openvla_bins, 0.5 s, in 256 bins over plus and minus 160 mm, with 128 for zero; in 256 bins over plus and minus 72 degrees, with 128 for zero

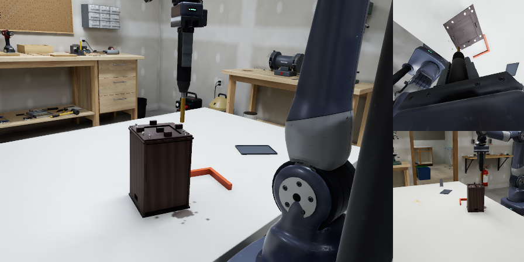R -28 -161 737, -5 96 28, -26 -28 92, 33. Base. Camera 436, 6 -96 -29

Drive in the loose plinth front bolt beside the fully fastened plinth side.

135 142 132 129 128 129 0 128 128 128
